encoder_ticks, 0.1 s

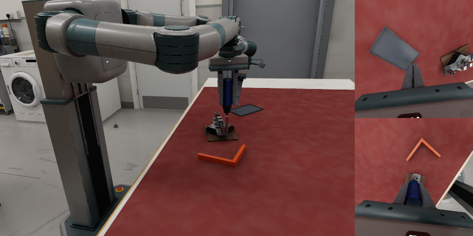R joints 84 18 -84 99 -96 94 -26, 575 -14 165, 0 1 -100, -96 -29 0, 34. L joints 82 50 -100 93 -80 72 41, 586 282 55, -15 -24 -96, 5 -97 23, 3. Torso joints 692. Base. Camera 672 -957 488, -28 88 -38, 96 27 -6
2998,2255,1087,3180,960,3118,1752,34,2979,2614,915,3106,1142,2865,2520,3,692,0,0,2048

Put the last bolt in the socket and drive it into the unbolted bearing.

2997,2255,1085,3180,957,3118,1753,24,2955,2634,960,3125,1182,2833,2341,0,692,0,0,2048
